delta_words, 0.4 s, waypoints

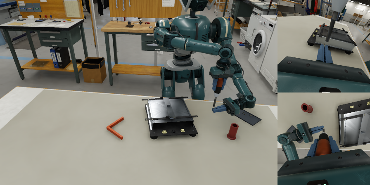R 425 565 940, 0 100 1, -99 0 -11, 34. L 436 716 938, -98 19 -11, -12 0 99, 2. Base. Camera 822, -1 53 85, 100 2 0

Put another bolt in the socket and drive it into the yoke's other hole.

R up 1 close 34 L left 1 up 9 away 3 tipnear 1 tipleft 6 close 2 B500500500
